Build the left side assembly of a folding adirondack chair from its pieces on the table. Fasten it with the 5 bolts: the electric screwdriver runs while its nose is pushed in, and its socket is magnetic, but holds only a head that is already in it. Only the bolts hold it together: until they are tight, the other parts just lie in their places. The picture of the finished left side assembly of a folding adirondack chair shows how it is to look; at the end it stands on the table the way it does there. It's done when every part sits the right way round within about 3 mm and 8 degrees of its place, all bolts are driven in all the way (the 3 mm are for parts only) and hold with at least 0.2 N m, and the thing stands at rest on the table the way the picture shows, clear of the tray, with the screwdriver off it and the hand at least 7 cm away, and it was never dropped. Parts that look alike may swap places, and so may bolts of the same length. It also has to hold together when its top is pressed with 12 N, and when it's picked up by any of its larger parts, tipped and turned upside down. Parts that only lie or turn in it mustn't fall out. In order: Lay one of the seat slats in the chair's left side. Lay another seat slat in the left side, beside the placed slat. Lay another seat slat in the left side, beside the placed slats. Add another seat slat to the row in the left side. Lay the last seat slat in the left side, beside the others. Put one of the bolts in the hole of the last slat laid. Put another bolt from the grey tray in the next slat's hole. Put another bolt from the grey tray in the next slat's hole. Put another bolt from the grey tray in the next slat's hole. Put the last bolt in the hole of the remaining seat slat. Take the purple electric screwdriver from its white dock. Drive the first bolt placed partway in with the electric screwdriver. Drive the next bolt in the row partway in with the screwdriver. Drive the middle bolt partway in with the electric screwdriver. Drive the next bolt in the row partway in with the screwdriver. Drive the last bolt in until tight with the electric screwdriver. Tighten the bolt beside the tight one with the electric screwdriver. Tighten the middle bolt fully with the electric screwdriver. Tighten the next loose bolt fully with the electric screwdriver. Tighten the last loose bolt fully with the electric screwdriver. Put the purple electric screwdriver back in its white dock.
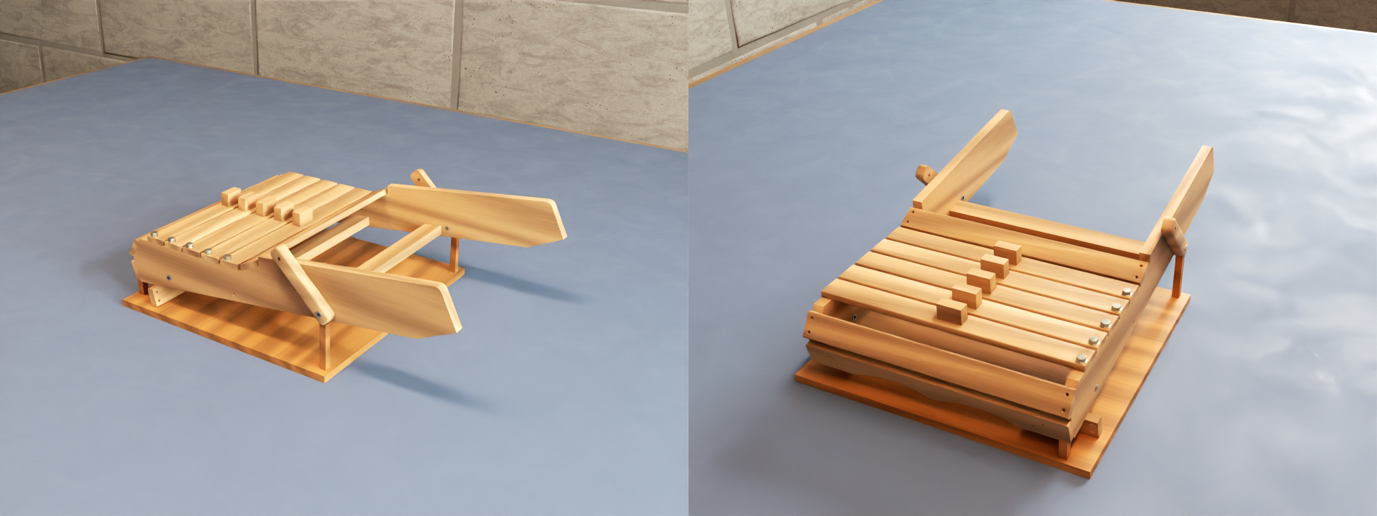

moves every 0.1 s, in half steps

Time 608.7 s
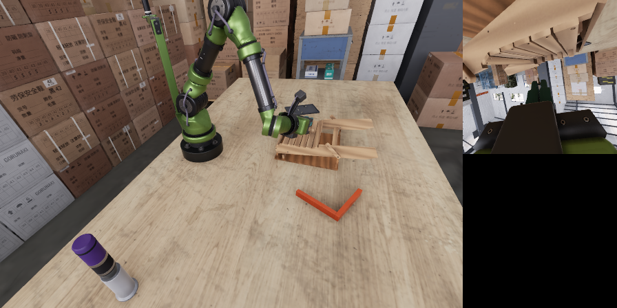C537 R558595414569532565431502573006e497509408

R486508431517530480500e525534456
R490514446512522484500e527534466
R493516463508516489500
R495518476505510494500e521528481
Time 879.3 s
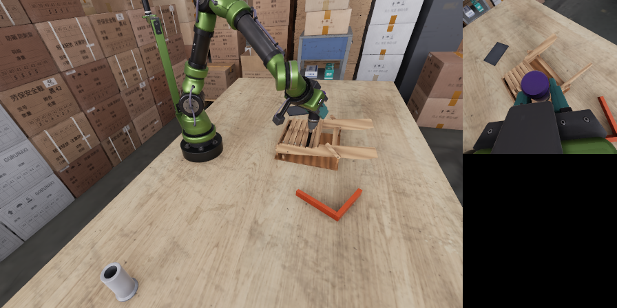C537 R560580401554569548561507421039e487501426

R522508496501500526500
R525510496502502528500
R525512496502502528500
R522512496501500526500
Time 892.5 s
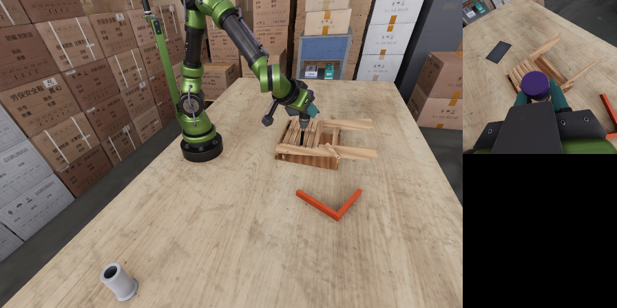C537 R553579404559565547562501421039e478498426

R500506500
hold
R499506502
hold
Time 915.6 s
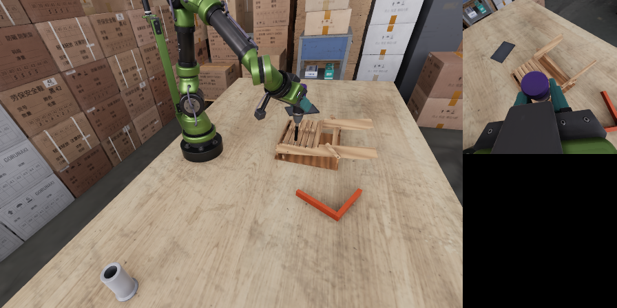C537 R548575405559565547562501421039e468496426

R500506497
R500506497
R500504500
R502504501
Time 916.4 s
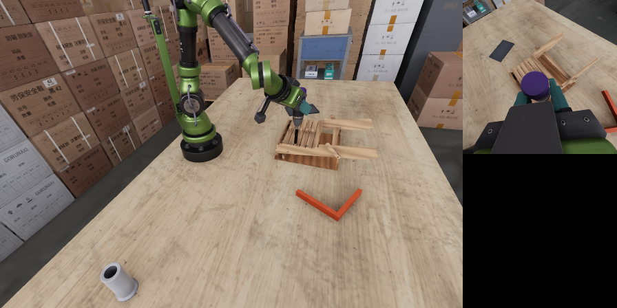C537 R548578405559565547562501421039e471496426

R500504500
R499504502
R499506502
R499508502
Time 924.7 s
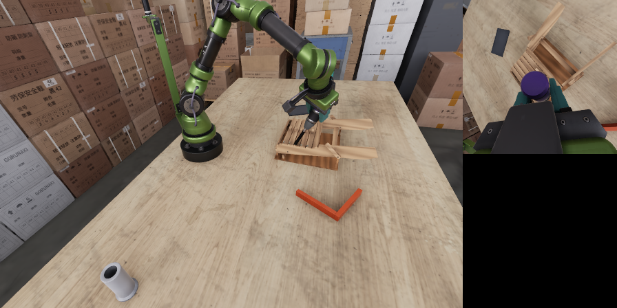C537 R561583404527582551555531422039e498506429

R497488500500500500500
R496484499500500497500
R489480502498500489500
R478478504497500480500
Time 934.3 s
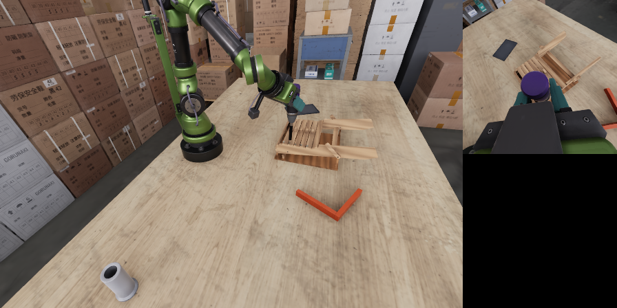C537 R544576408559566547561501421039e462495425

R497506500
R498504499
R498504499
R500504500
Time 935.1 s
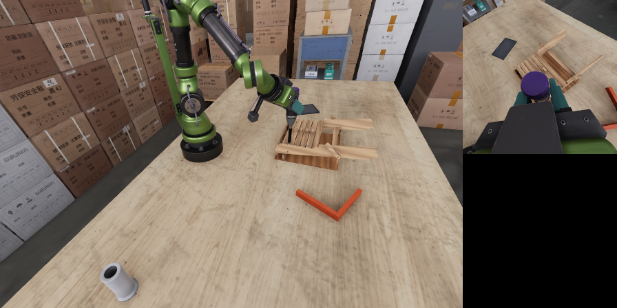C537 R543578408559566547561501421039e464495425

R500504500
R498504499
R498506499
R500508500
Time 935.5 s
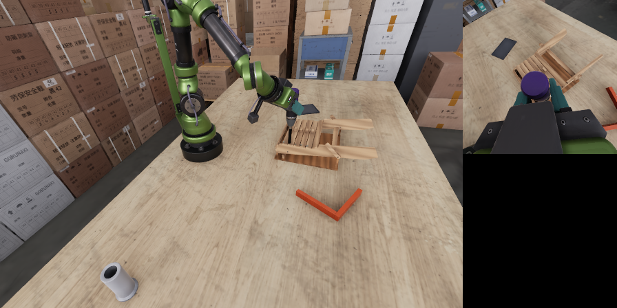C537 R543579408559565547561501421039e465496425

hold
R499506502
hold
hold
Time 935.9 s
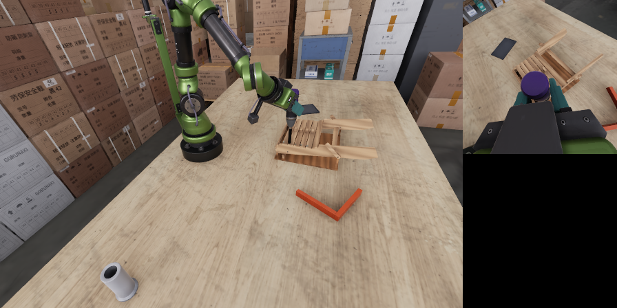C537 R543579408559565547561501421039e465496425

R500506500
hold
R502506501
hold
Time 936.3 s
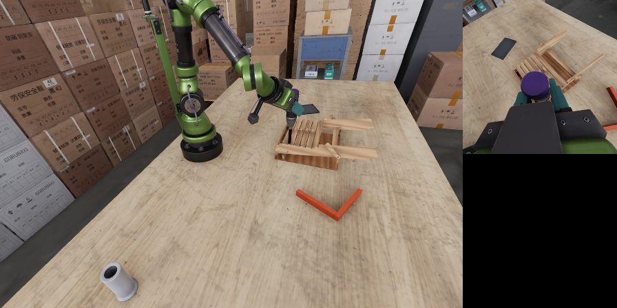C537 R543579407559566547561501421039e466496425

hold
R500506500
hold
R498504499
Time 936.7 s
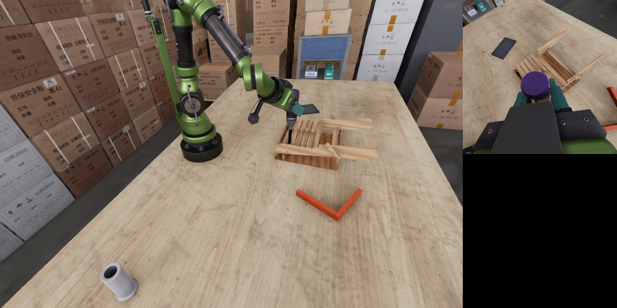C537 R543579407559566547561501421039e466496426

R500504500
hold
hold
R499506502
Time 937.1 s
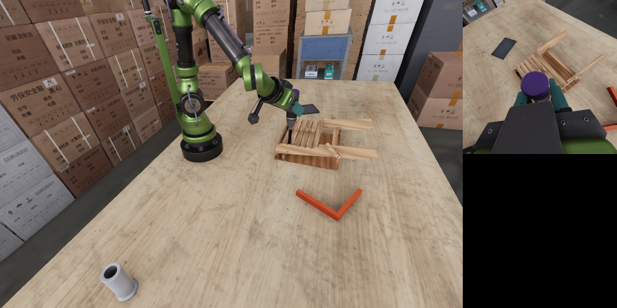C537 R543579407559566547561501421039e466496425

hold
hold
hold
R500506500
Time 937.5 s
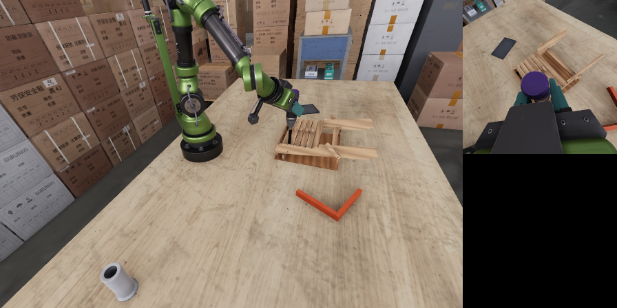C537 R543580408559565547561501421039e466496425

hold
hold
hold
R499504502
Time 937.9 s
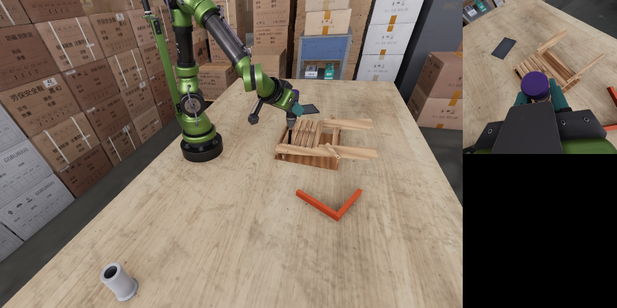C537 R543580407559565547561501421039e466496426

hold
hold
hold
hold
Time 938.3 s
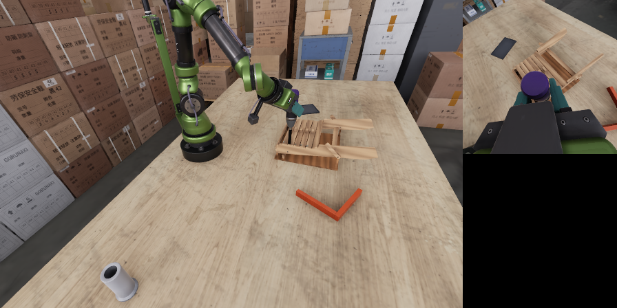C537 R543580408559565547561501421039e466496425

hold
hold
hold
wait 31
R502504501
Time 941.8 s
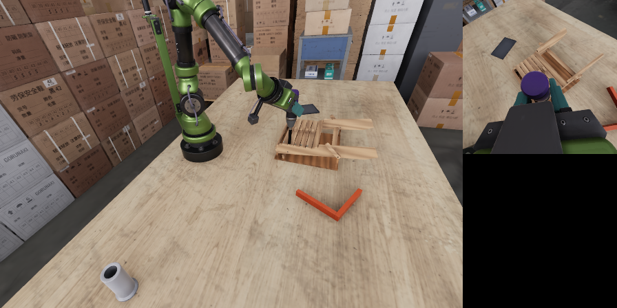C537 R543580408559565547561501421039e466496425

R504504501499500504500
R509506501500500507500
R513506499501500513500
R518506499501498518500
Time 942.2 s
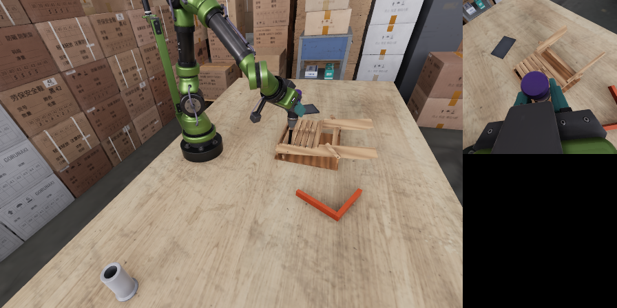C537 R545580407556569547561505421038e469496426

R523508499501500523500
R526508499501500526500
R526508499503500527500
R526510499503500527500
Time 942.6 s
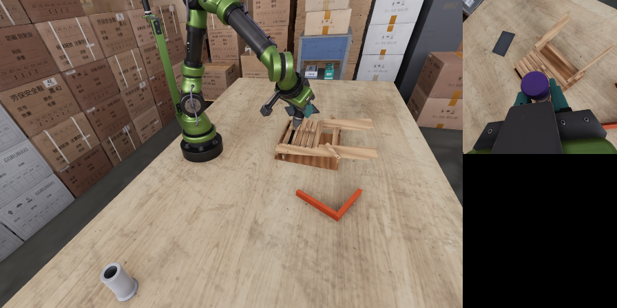C537 R551581407542577549560517422039e480498428

R524510498502500524500
R518510499504500522500
R514508498501502518500
R510504500502502514500
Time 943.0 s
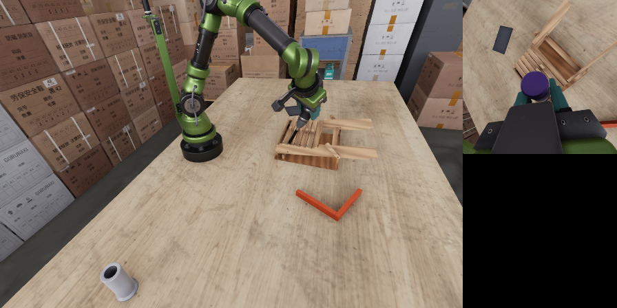C537 R555582406529581550556528422039e491502429

R507500500503500510500
R504496501501500506500
R503492500
R500488500
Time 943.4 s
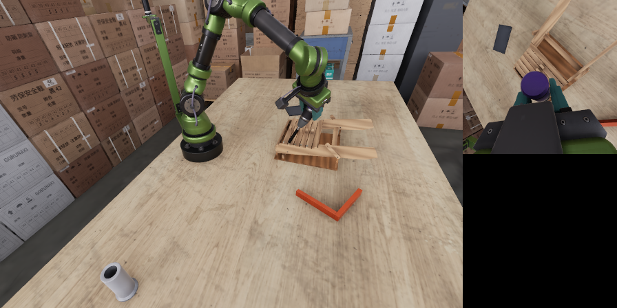C537 R556582406525582551554531422039e493504430

R496486499501500496500e491496506
R489484502498500489500
R478480504497500480500
R468476507497500473500
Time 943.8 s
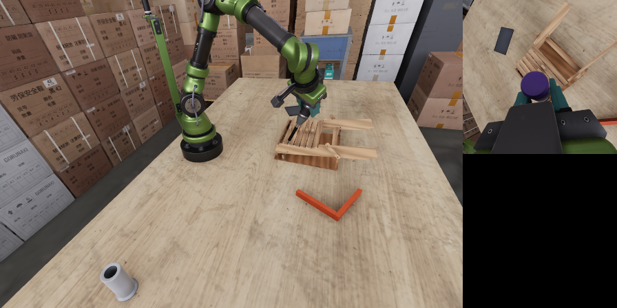C537 R553579407532581550556526421039e487501430

R460478508497498470500
R454482509497498470500
R454486509498500472500
R460490508498500476500
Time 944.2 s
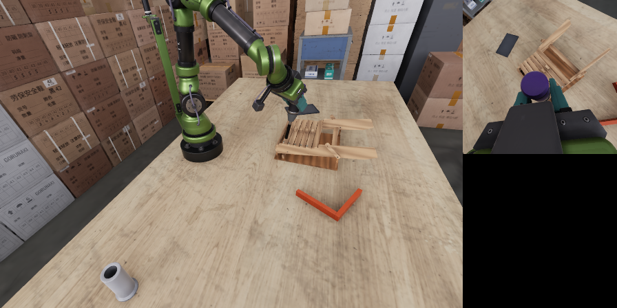C537 R544575409550572548561510421039e464496426

R469494505497500480500
R478498504498500486500
R487500501500500490500
R494500501500500493500
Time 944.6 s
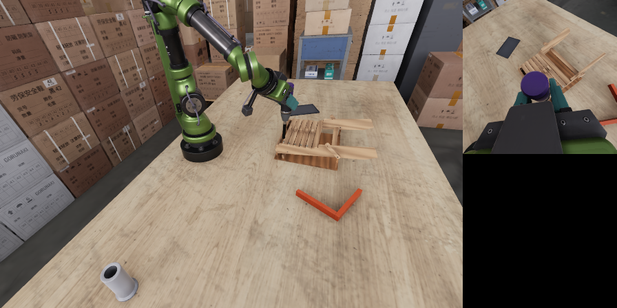C537 R539575410558567547561502421039e453496422

hold
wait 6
R498500499
hold
hold
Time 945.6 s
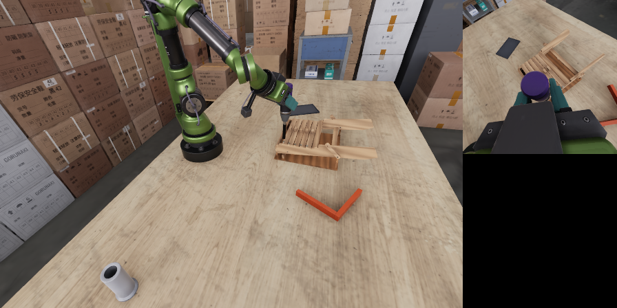C537 R539575410559566547561501421039e452496422

hold
hold
hold
hold
hold
hold
hold
hold
hold
hold
hold
R500498500
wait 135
R500502500
R500506500
R500506500
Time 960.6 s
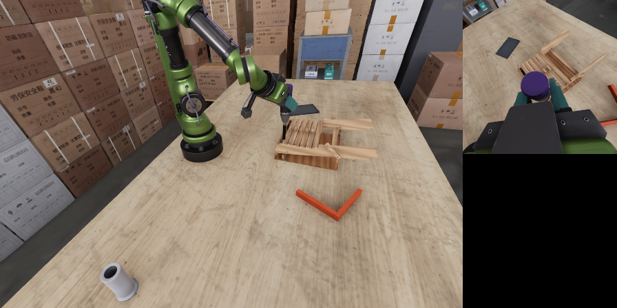C537 R539576410559566547561501421038e453496422

R500506500
R500504500
R501504498
R501504498
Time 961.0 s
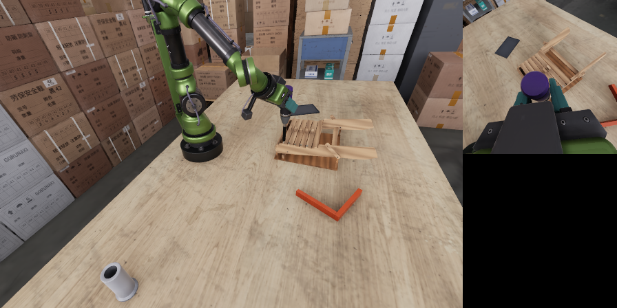C537 R539577410559566547561501421038e455496423

R500504500
R498504499
R498504499
R497504500
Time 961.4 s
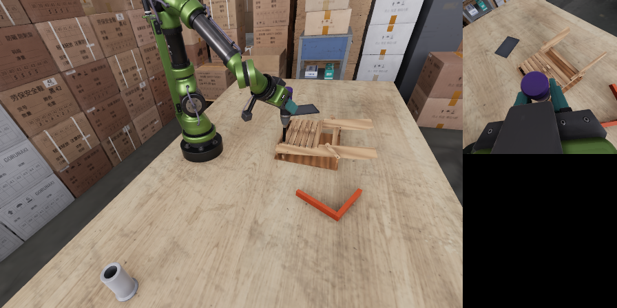C537 R539578410559566547561501421038e456495423

R497506500
R500508500
R500510500
R500510500
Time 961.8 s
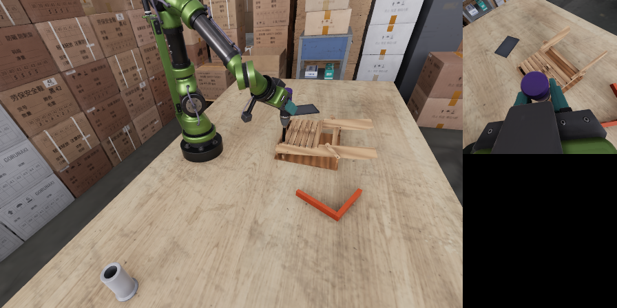C537 R539579409559566547561501421038e457495423

R499510502498500499500
hold
R501510506
R502510504
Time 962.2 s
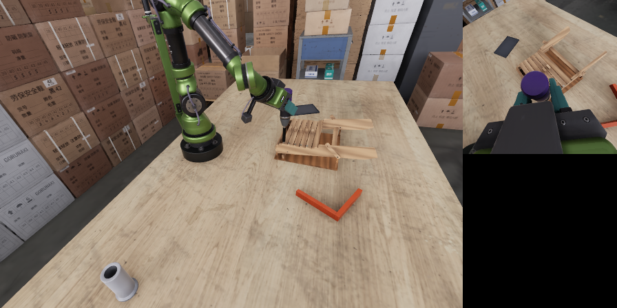C537 R539579410560565547561500421038e457495423

hold
hold
R499508502
hold
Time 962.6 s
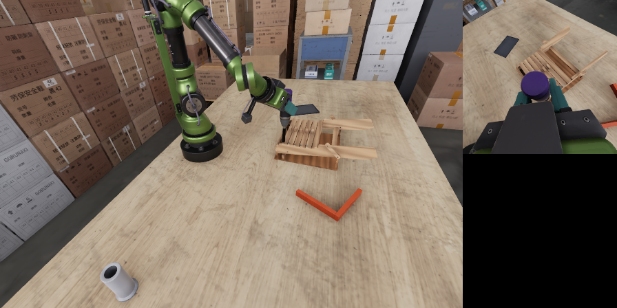C537 R539580410559566547561501421038e457495423

hold
R500508500
hold
R497508500
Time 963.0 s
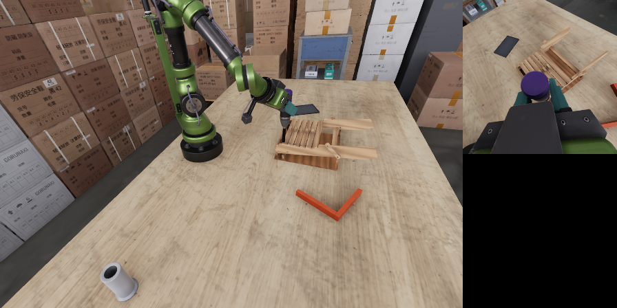C537 R539580410559565547561501421038e458495424

hold
hold
R499508502
hold
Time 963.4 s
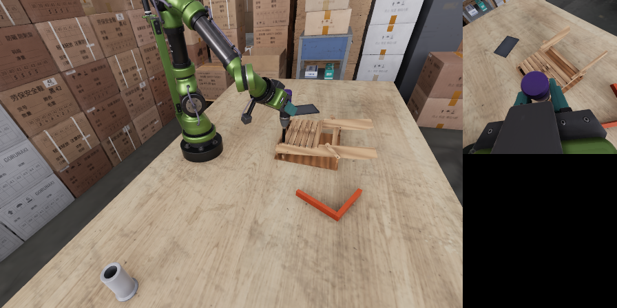C537 R539580410560565547561500421038e458495424

hold
hold
hold
hold
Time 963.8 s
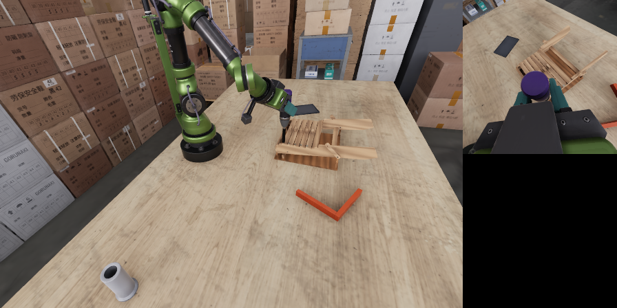C537 R539580410560565547561500421038e458495424

hold
hold
R500508500
hold
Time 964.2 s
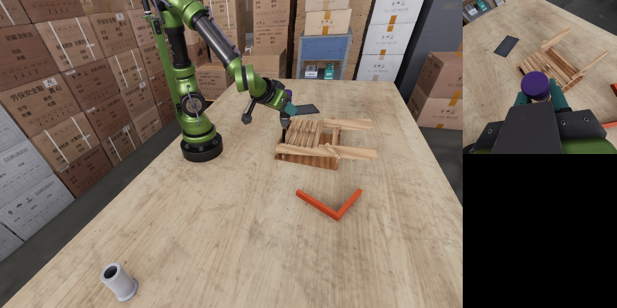C537 R539580410560565547561501421038e458495424

R499506502
hold
hold
R499508502
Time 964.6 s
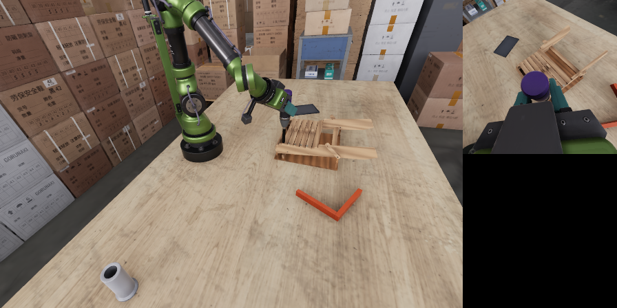C537 R539580410560565547561500421038e458495424

hold
hold
hold
hold
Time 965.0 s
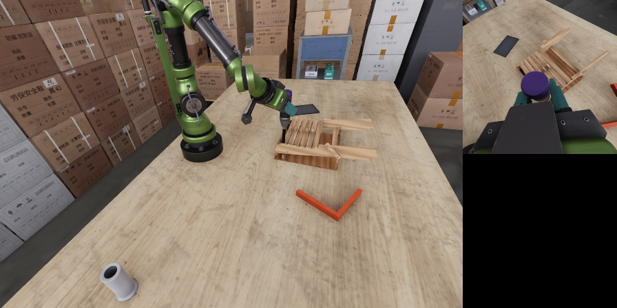C537 R539580410560565547561500421038e458495424

R498508499
hold
R499508502
hold
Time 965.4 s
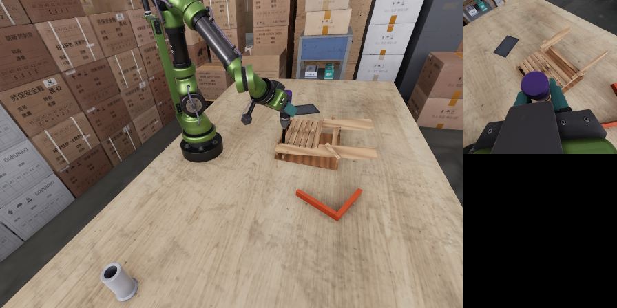C537 R539580410560565547561501421038e459495424

hold
hold
R500508500
hold
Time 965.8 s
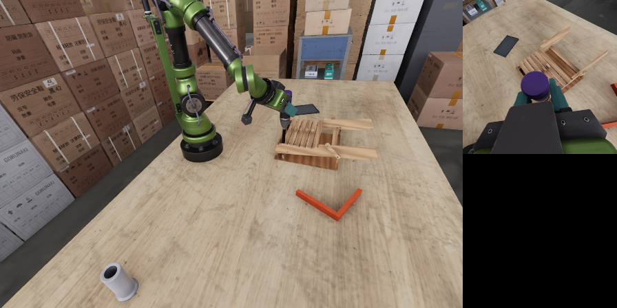C537 R539581410559565547561501421038e459495424

hold
hold
hold
hold
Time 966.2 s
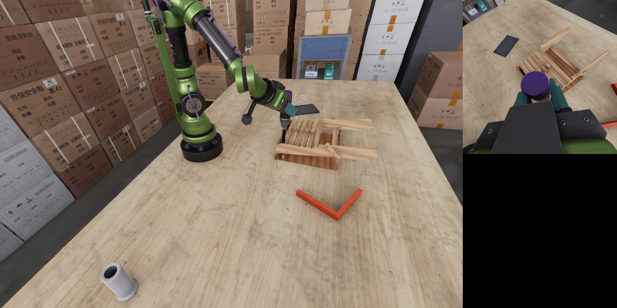C537 R539581410559565547561501421038e459495424

R499508502
hold
hold
hold
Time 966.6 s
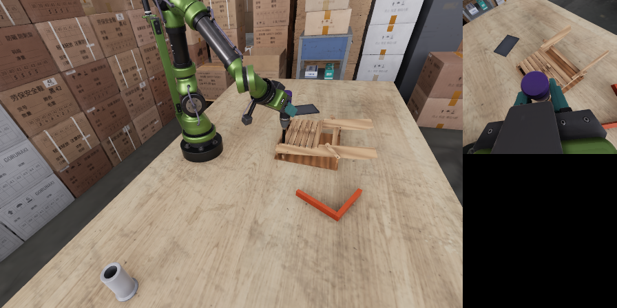C537 R539581410559565547562501421038e459495424

hold
hold
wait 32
R501504498499500504500
R504500498500500507500
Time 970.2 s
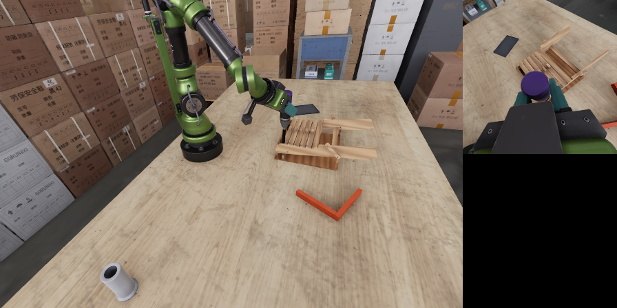C537 R539580409559566547561501421038e459495424

R508500499499498512500
R514502498500500517500
R518506499501500523500
R523508499501500526500
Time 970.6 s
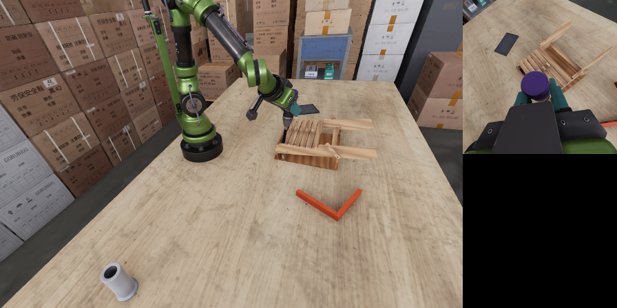C537 R542580409551571548561509421038e466496426

R523510499502500528500
R523512499503500530500
R523512499503500527500
R521510498504500525500
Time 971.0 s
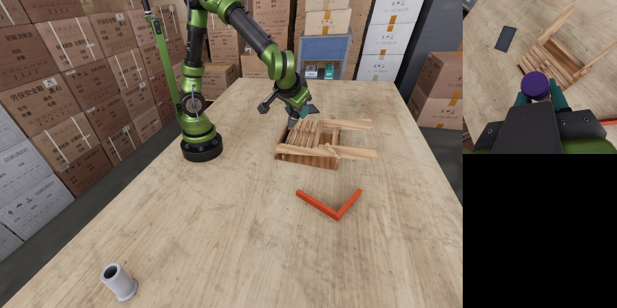C537 R548582409536579549558522422038e481499430

R517510497502500521500
R514508498503502517500
R508504499502500511500
R506500499500500507500
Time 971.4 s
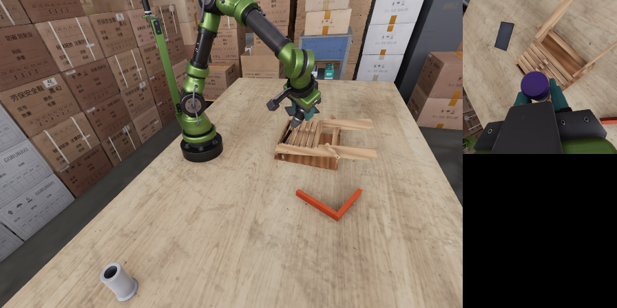C537 R551583408526582551555531422038e490502431

R503496500
R500492500
R498486499500500497500
R497484500500500493500
